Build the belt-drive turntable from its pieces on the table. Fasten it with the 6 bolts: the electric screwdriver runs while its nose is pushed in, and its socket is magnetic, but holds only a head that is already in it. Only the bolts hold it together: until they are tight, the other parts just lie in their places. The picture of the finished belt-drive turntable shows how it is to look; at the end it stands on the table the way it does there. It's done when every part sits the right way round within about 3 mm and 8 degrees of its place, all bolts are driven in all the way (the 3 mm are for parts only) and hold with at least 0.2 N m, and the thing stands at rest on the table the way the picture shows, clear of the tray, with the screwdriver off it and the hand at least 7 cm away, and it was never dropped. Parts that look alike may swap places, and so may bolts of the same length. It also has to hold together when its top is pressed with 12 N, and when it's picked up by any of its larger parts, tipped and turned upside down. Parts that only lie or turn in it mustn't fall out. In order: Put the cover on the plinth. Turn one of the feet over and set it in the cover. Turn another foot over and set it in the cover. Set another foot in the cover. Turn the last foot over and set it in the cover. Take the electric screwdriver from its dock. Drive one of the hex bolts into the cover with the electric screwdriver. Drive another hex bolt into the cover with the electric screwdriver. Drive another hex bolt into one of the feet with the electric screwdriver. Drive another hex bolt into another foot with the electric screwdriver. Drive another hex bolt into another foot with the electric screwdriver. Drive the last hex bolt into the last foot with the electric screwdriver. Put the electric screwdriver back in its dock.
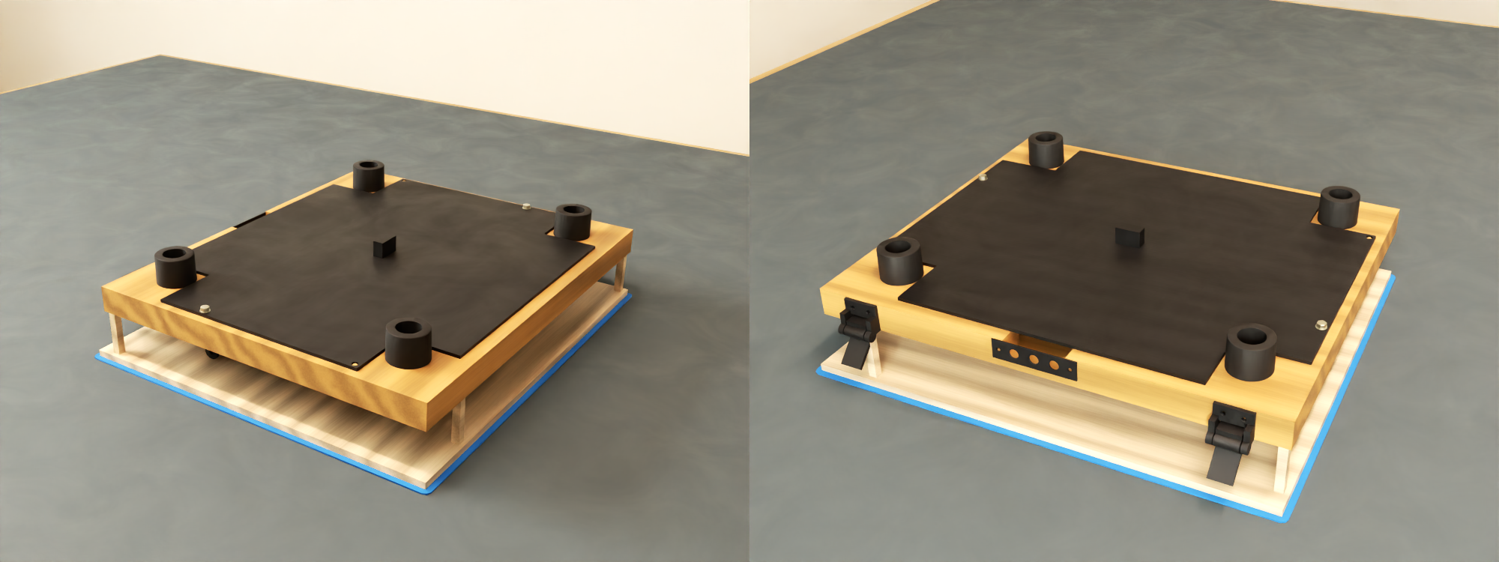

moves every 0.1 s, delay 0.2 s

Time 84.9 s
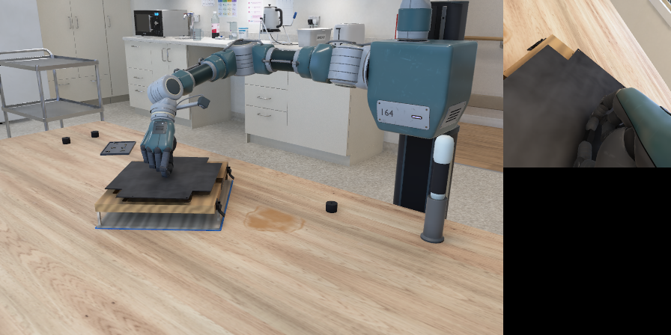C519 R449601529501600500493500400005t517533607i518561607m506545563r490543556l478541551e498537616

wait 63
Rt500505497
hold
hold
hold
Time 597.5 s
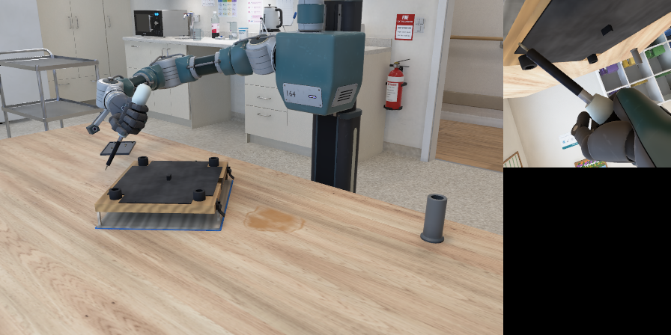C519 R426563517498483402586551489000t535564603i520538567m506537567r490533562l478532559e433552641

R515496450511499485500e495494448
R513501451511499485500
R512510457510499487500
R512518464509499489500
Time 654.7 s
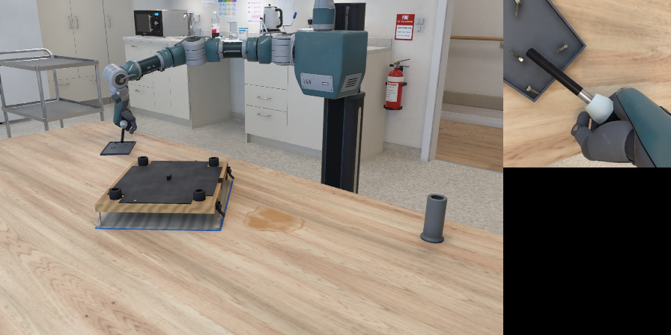C519 R397610688564569534424564512000t535564603i520538567m505537567r490533563l478532560e453540714

Rr499509492
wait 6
Rm500508493
hold
hold
hold
Rr498509492
hold
hold
Ri500508490
hold
hold
Ri501508490r499509492
hold
hold
Rl500508488
Rr500509492
hold
hold
hold
R502499500499500501500
R502501500499500502500r499509493
R502504500l500508489
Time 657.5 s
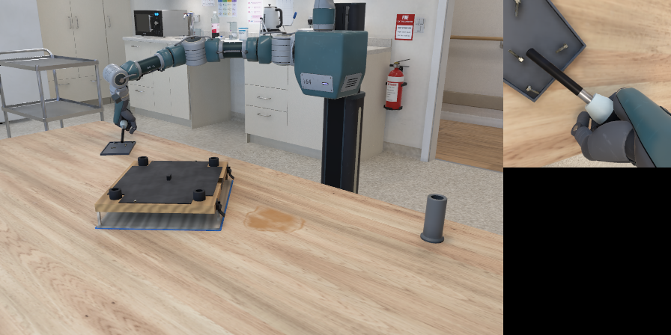C519 R397610688563569534424564511000t535564603i520538567m505537567r491533562l478532559e453540714

R502505499
R503504499m500508494
R505501499500501501500
R507499499500503501500
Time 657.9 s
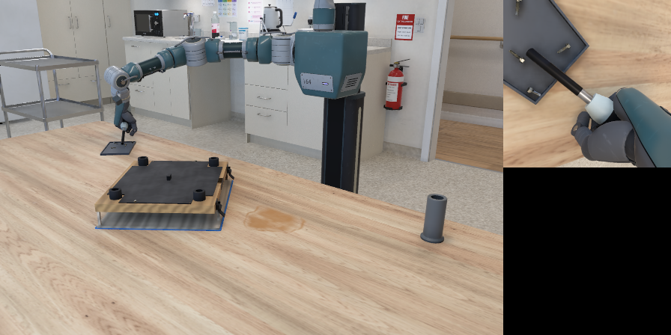C519 R398613688563570534423563511000t535564603i520538567m505537567r491533563l478532559e453541714

R509499499500505500500
R509499500500506500500
R509498500500506501500
R509498500500506501500
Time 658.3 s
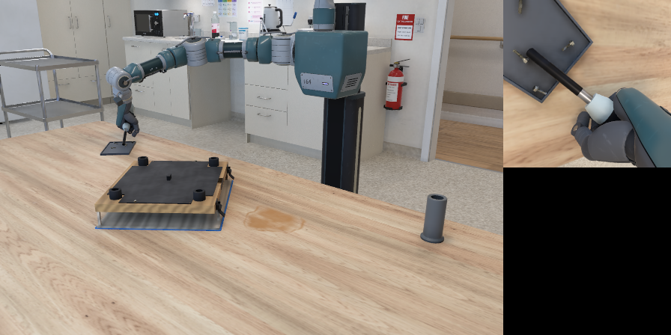C519 R400613687565570529424563516000t535564603i520538567m506537567r491533563l478532559e453541717

R509498499500506500500
R508498499500506500500l501508489
R508498499501506500500r498509492
R509498499501506500500
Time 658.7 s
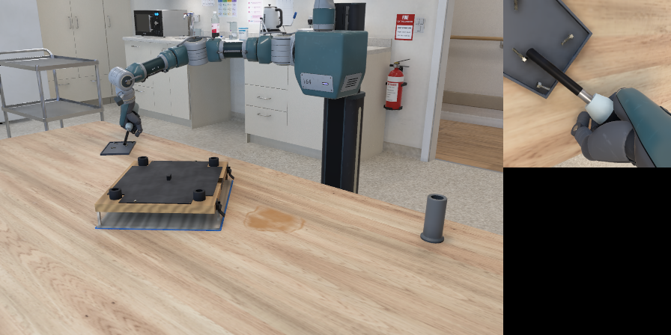C519 R404613686567570523426563523000t535564603i520538567m506537567r491533563l478532559e454541719

R508499498500505500500
R508499497500505501500
R508499497500506501500
R508499497500506500500
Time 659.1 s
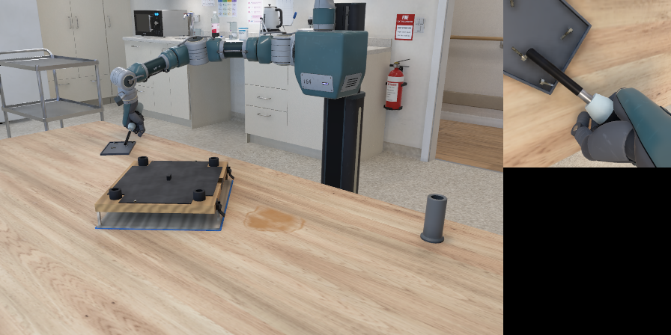C519 R407613685569570518428563528000t535564603i520538567m506537567r490533563l478532559e454541721

R507498498500506500500l500508489
R508497497501506500500r499509493
R508497497501506500500
R508498497500505501500
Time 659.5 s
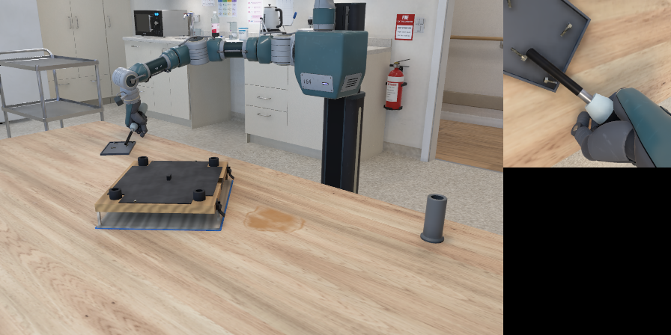C519 R410613684571570511432563536000t535564603i520538567m506537567r490533563l478532559e455541722

R508499497500505501500
R508499497500506500500r500509492
R507498497500506500500
R507498497500506501500
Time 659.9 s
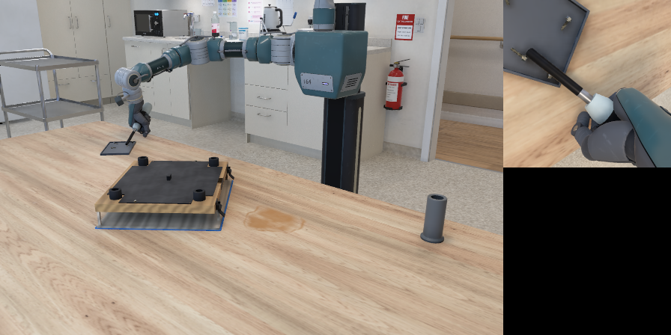C519 R412613682571570506434563541000t535564603i520538567m506537567r491533563l478532559e455541724

R507498496500506501500
R507498496500506500500
R507498496500505500500
R506496498500505500500
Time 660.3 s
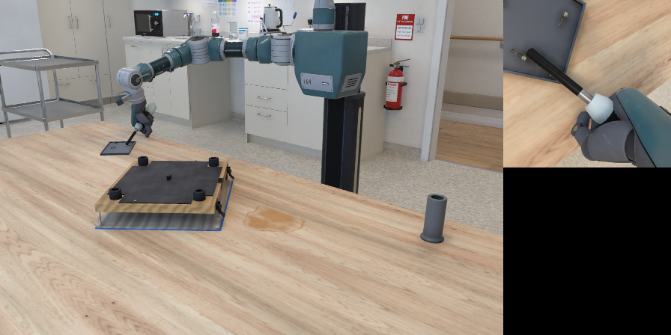C519 R415613680571570499438564546000t535564603i520538567m506537567r491533563l478532559e456541725

R506494500500504501500
R504493502500501501500
R501492503501496500500r499509492
R497493503501492500500
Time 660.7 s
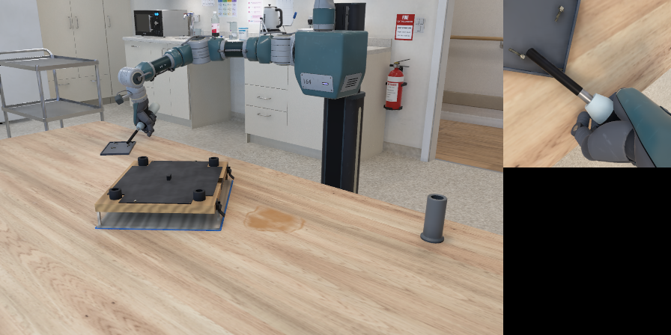C519 R417611680571570496440564549000t535564603i520538567m506537567r491533563l478532559e456540727

R496496503500489501500
R497498504500490501500
hold
Rr498509493
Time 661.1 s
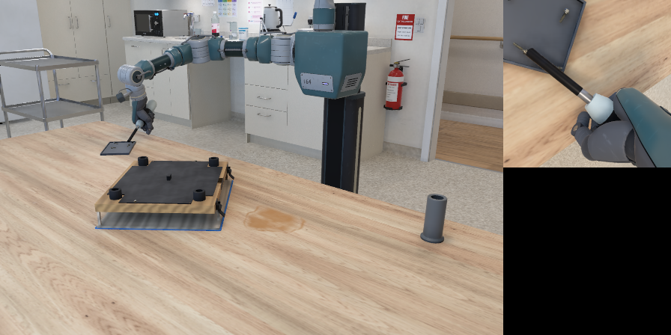C519 R415610682571570506434564540000t535564603i520538567m506537567r491533563l478532559e456540726

R501498500
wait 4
Rr499509492
hold
hold
hold
Rm500508493
Rr500509492
hold
Ri501508491
hold
hold
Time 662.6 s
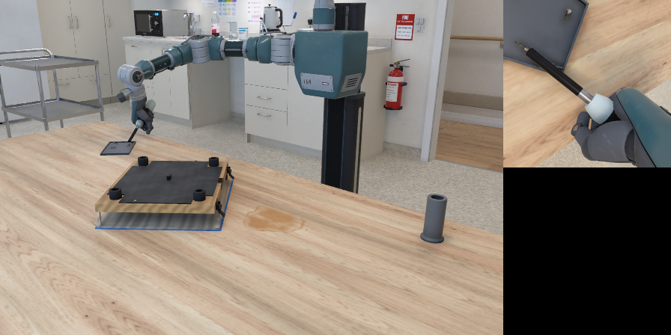C519 R415610682571570506434563540000t535564603i520538567m505537567r490533563l478532559e456540726

hold
Rr499509493
hold
hold
hold
Ri500508490
hold
Rr498509492
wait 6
Rr499509492
Rm499508494
Ri501508490
hold
Rr500509493
hold
Rl501509490
hold
Rm500508493r499509492
hold
Rl500508489
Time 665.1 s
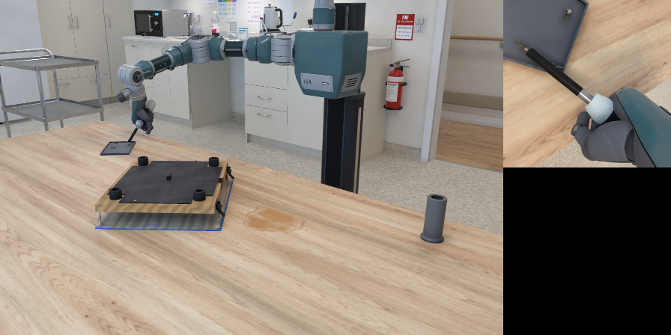C519 R415610682571570506434563540000t535564603i520538567m505537567r490533563l478532559e456540726

hold
hold
hold
hold
Rm500508493
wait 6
Rr498509492l500508489
hold
hold
hold
Rr499509492
hold
Rl500508488
hold
Rm501508493
hold
hold
Rr500509492
Rm500508493
hold
Rm499508493r499509492
hold
hold
hold
hold
hold
R501500500500499501500
R500503502
R500505503500498500500
R500505503
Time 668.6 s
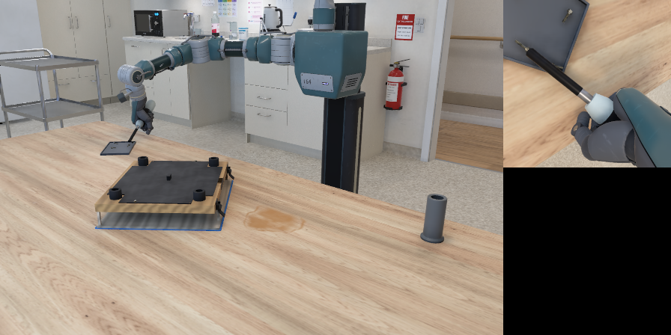C519 R415611682571570507434563540000t535564603i520538567m505537567r491533563l478532559e456540726

R500504500m500508494
R500501497500499501500
R500499495r498509492
R500499493
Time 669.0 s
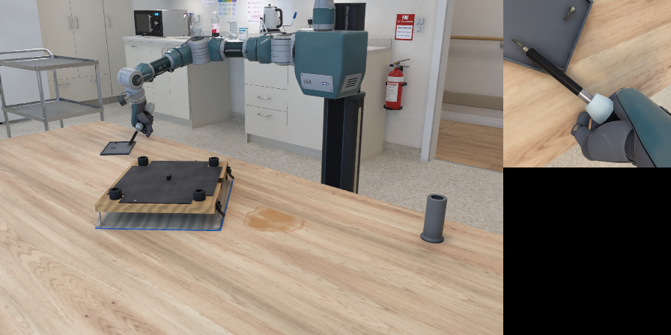C519 R414613683571570508433564538000t535564603i520538567m505537567r491533563l478532559e456541725

R499499491
R498498489r499509492
R498498489
R498498490
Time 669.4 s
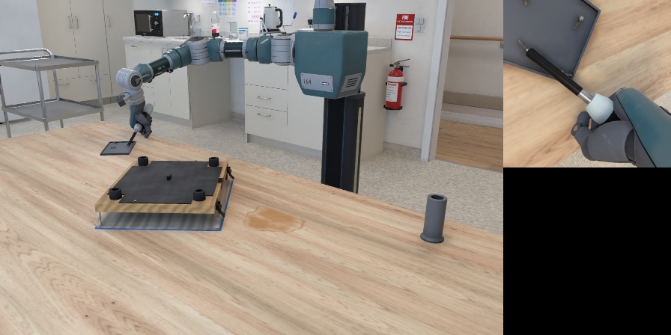C519 R413613679571570508433564538000t535564603i520538567m505537567r490533563l478532559e455541722

R498498491
R498498490
R499498488
R499498488
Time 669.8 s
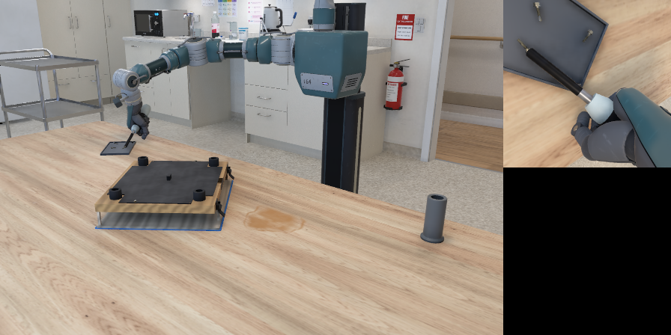C519 R411613674571570508433564538000t535564603i520538567m505537567r490533563l478532559e454542717

R499499489
R499499490
R499498489
R499498490
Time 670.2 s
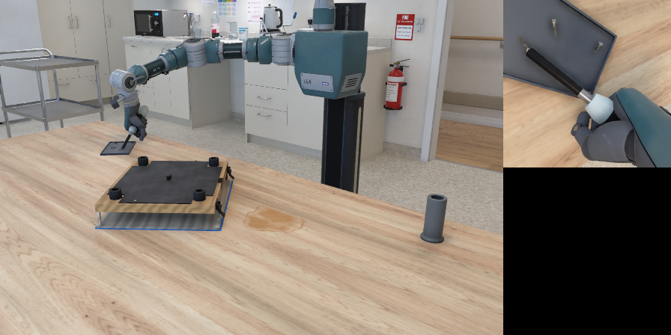C519 R410613669571570508433564538000t535564603i520538567m505537567r490533563l478532559e453542713

R499498490r500509492
R498498490
R498499489
R498499489l501508489
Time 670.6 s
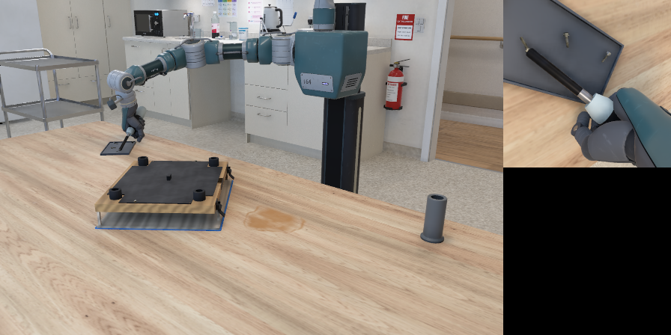C519 R409613665571570508433564538000t535564603i520538567m506537567r491533563l478532559e452543708

R499498491m500508493e499499486
hold
hold
hold
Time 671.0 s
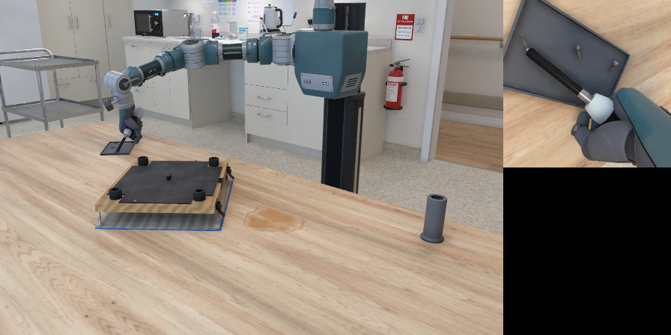C519 R408613662571570508433564538000t535564603i520538567m506537567r491533563l478532559e452542704

Rr499509493l500508489
hold
hold
hold
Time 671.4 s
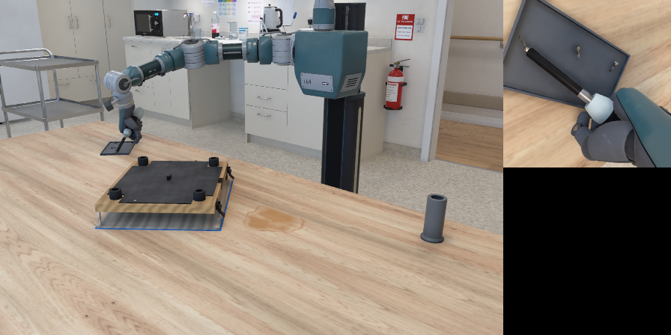C519 R408613662571570508433564538000t535564603i520538567m506537567r491533563l478532559e452542704

Ri500508489
Rr498509492
hold
hold
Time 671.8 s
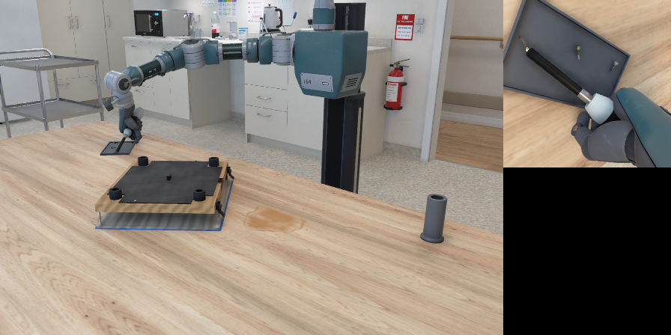C519 R408613662571570508433564538000t535564603i520538567m506537567r491533563l478532559e452542704

hold
hold
Ri501508490
Rr499509492
hold
hold
Rm499508494
hold
hold
Rr500509492
hold
hold
hold
Rm500508493
hold
Rr499509493
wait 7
Rm500508494
hold
hold
hold
Rr498509492
hold
hold
hold
Rr499509492
hold
hold
hold
hold
hold
hold
Rm501508493r500509492
hold
hold
hold
Rm500508493
Rm499508493
hold
hold
Rr499509493
hold
hold
hold
hold
Rr498509492
Rm500508494
hold
hold
hold
hold
Rr499509492
hold
hold
hold
hold
R502498500500501500500
R503498500500503501500r500509493
R505498499500505501500
R506499497499506501500i501508491
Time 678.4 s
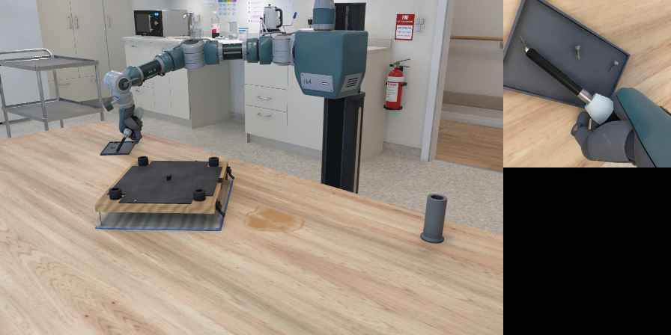C519 R409613662571570507434564539000t535564603i520538567m506537567r491533563l478532559e452542704

R507499496499507501500
R507499495500507501500r499509492
R507498495500507501500
R507498495499507501500
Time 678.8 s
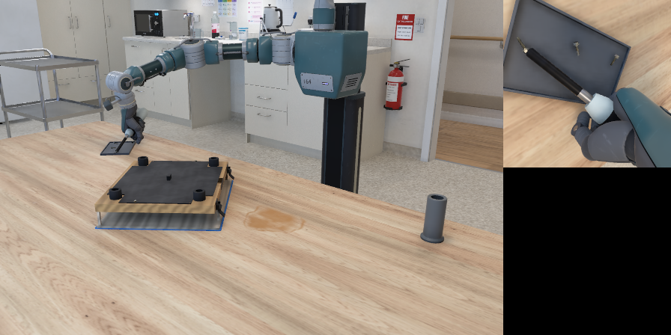C519 R411613660571570498438564546000t535564603i520538567m506537567r491533563l478532559e452542706

R507499496499507501500i501508490
R507499495500507501500
R507499494500507500500
R507499495499507500500
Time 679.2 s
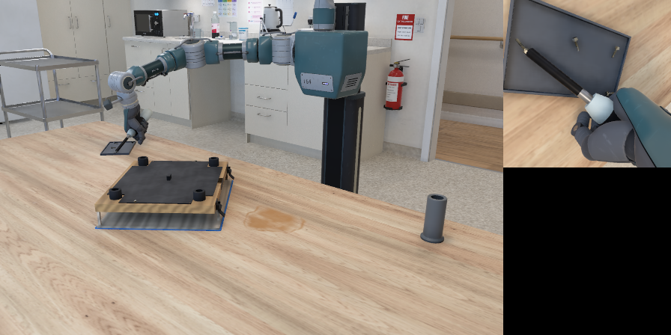C519 R413613657570571490443564551000t535564603i520538567m506537567r491533563l478532559e452542707

R507500496499507501500m500507493
R506500496500507501500
R506499496500507501500
R507499495499507501500
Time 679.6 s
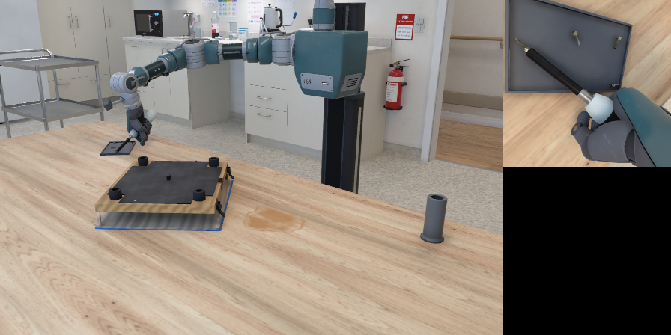C519 R415614655569571483448564556000t535564603i520538567m506537567r491533563l478532559e452543709

R507500496499507501500i500508490r498509492
R508499495500507501500
R508499495500507501500
R507499495500507500500
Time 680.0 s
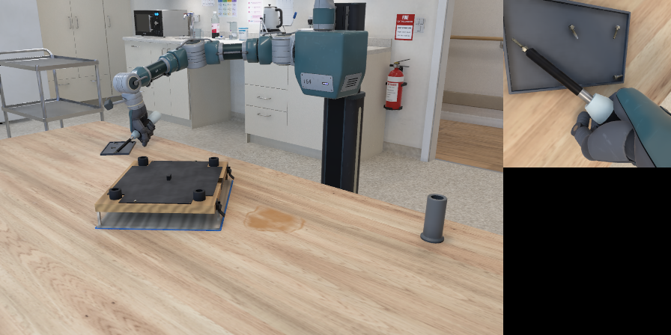C519 R418614653566571475453564560000t535564603i520538567m506537567r490533563l478532559e452543711

R505500496500506500500
R504499496500504501500m499508494
R501499496500502501500r499509492
R498499494500501500500
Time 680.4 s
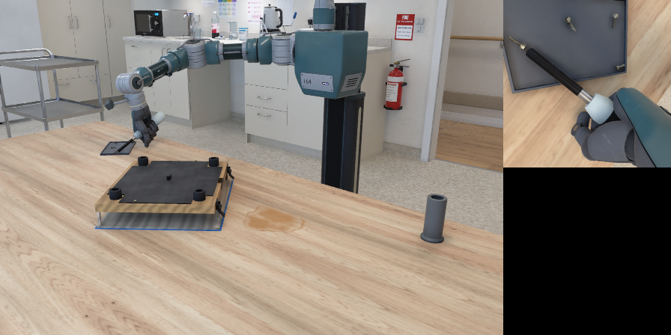C519 R420614650563571469458565564000t535564603i520538567m505537567r490533563l478532559e452543712

R497499493500502500500i501508490
R498499492501504500500
R500499491501506500500
R503498490501508500500r500509492
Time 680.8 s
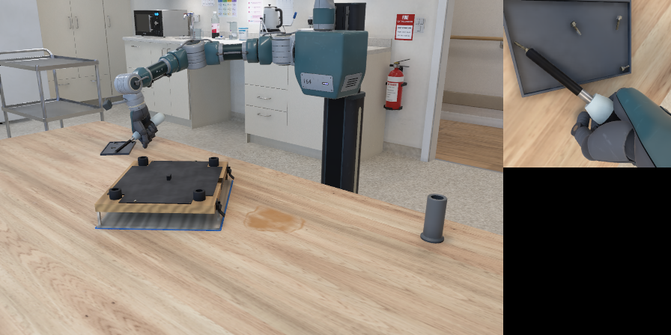C519 R418615647562571466461565565000t535564603i520538567m505537567r490533563l478532559e452543709

R504498490500509500500m500508493
R504498490500510500500
R503498490500510500500
R502498490501509500500
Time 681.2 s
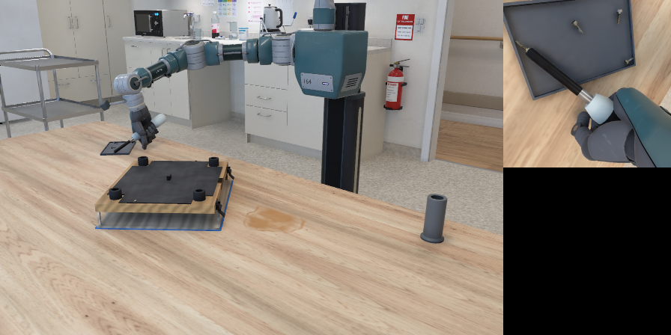C519 R419614642557571459469565570000t535564603i520538567m505537567r491533563l478532559e452544707

R499498493501506500500
R494499496
R490499499500501500500
R489499500
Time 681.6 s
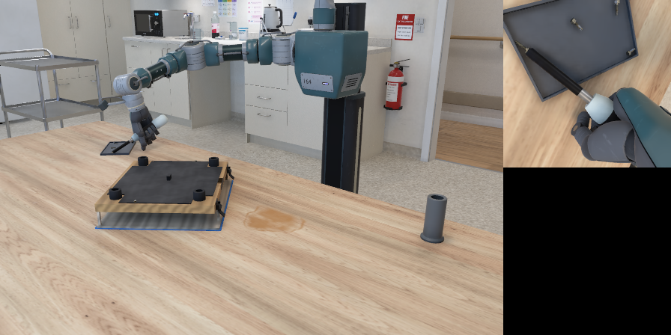C519 R416614639553571454476565572000t535564603i520538567m505537567r491533563l478532559e452544705

R493498500r499509493
Rm500508494
hold
R501499501
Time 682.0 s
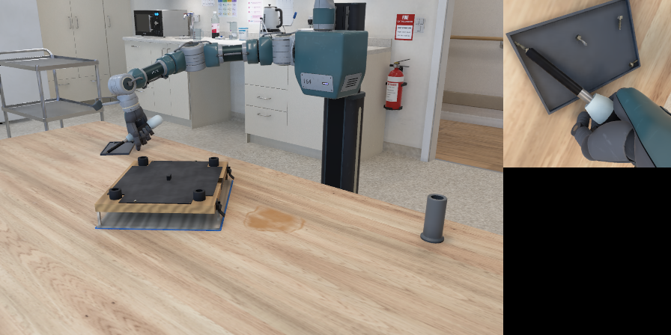C519 R414614639553571453476565572000t535564603i520538567m505537567r491533563l478532559e452545702

hold
hold
hold
Rr498509492
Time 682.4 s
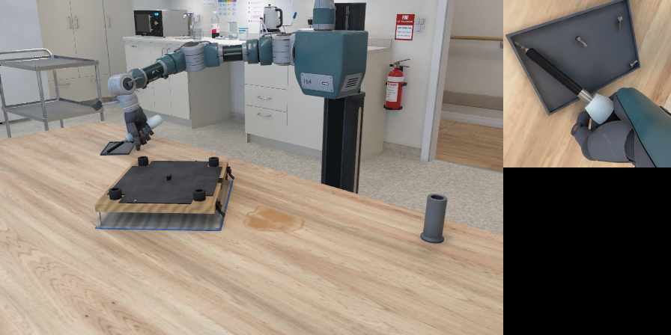C519 R413614639553571453476565572000t535564603i520538567m505537567r491533563l478532559e452545702

hold
R502498500
hold
Rr499509492
hold
Rm500508493
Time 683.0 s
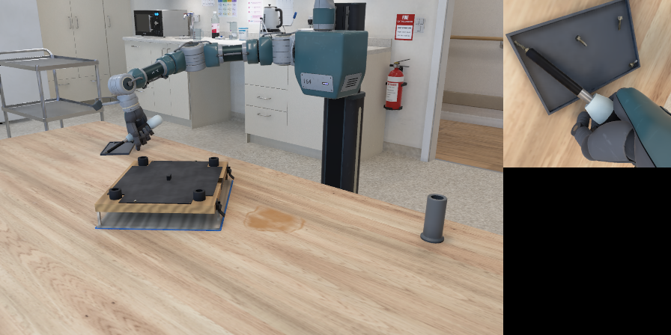C519 R413614639553571453476565572000t535564603i520538567m505537567r490533563l478532559e452545702

hold
hold
hold
hold
Rr500509492
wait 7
Rr499509493
hold
hold
hold
hold
hold
Rr498509492
hold
hold
hold
hold
Rr499509492
hold
hold
hold
hold
hold
hold
Rr500509492
hold
hold
hold
hold
hold
Rm500508494
hold
Rr499509493
hold
hold
hold
hold
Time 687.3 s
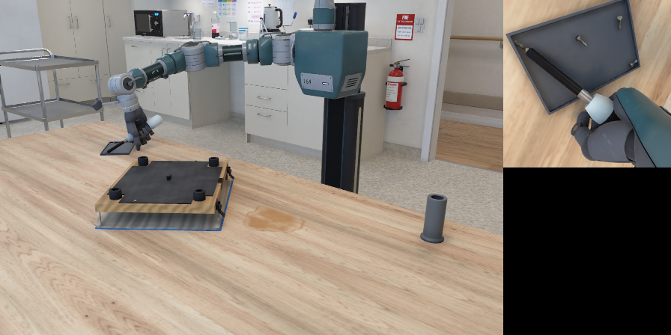C519 R413614639553571453476565572000t535564603i520538567m506537567r490533563l478532559e452545702

hold
Rr498509492
hold
hold
hold
Rr499509492
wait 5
Ri500508490m499508493
hold
Rr500509492l500508490
hold
hold
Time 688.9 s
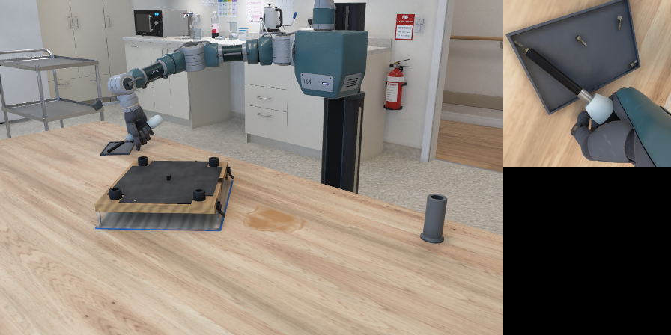C519 R414614639553571453476565572000t535564603i520538567m505537567r491533563l478532559e452545702

Ri501508490m500508493
hold
Rr499509492
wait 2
Rl501508489
R500499502501498500500m500508493
R499499503501496500500
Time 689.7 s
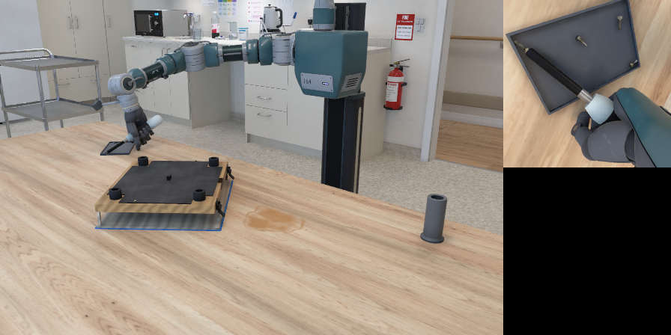C519 R414614639553571453476565572000t535564603i520538567m505537567r491533563l478532560e452545702

R500500501500498500500l500508489
R501500497500502500500
R500499496501503500500
R499499497501502500500
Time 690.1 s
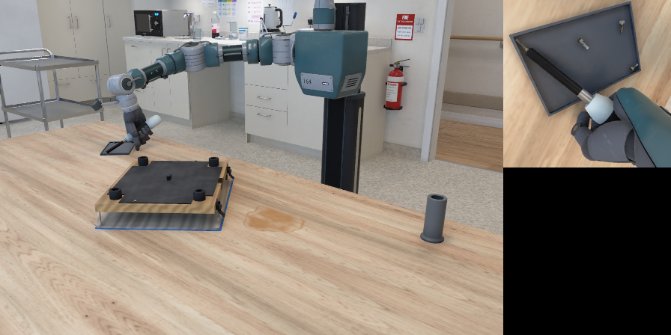C519 R413615639554571454475565572000t535564603i520538567m505537567r491533563l478532560e452545701

R499499498497502499500
R500499498491504497500
R500498497487506496500
R500498497485507496500e501504516
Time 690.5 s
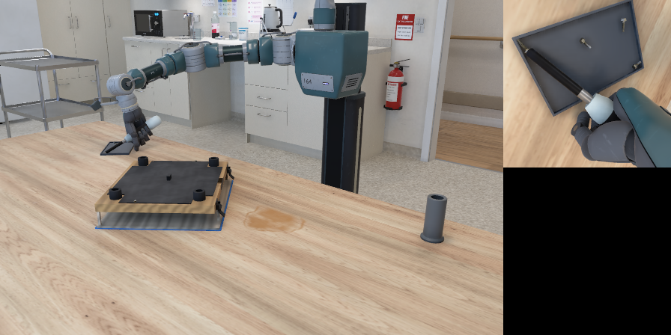C519 R413614638552567448479570569000t535564603i520538567m505537567r491533563l478532560e452546703

R500497497485506495500
R500496497485506494500
R500495497485506494500
R500494498486506493500
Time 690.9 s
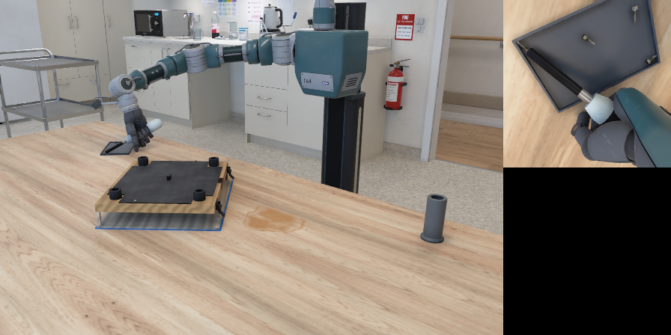C519 R412613635550548428491586551000t535564603i520538567m505537567r491533563l478532560e453548710

R500493498486506492500r498509492
R500494498486506492500
R500494499486506493500
R500495500485505494500m501508494
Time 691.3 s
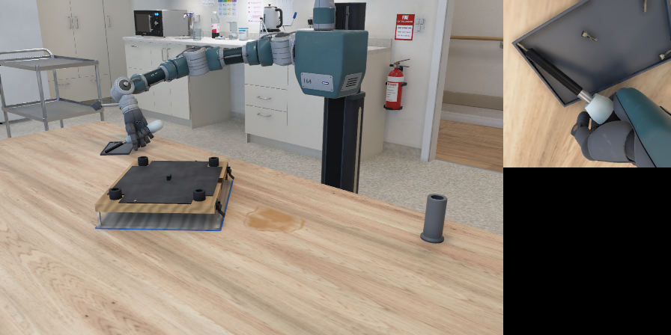C519 R412610634547529417502594534000t535564603i520538567m505537567r490533563l478532560e454552715

R500495500485505494500r499509492l500508488
R500494500485505494500
R500493501486505493500
R499493501486505492500m500508493
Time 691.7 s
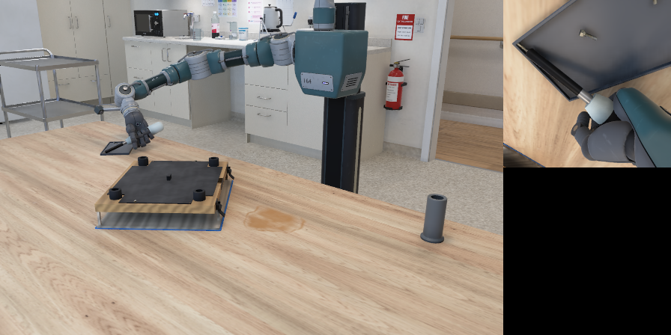C519 R411608633542506409512599512000t535564603i520538567m506537567r490533563l478532559e456556719

R499493501487505492500
R500494500487505492500
R499494500487505491500m499508494r500509493
R499493501487505491500
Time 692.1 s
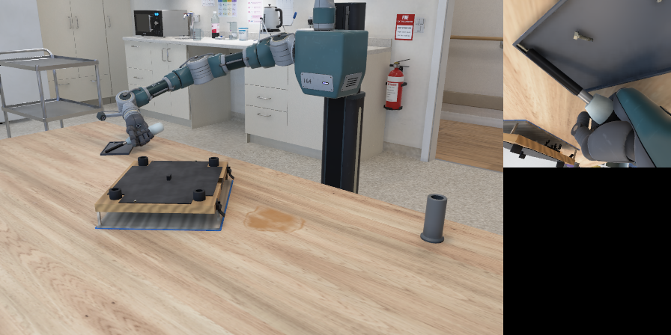C519 R410604633533479408524596487000t535564603i520538567m506537567r490533562l478532559e457561720

R499493502487505491500
R499493502487505491500
R498493502488505491500
R498493502489505491500l501508489
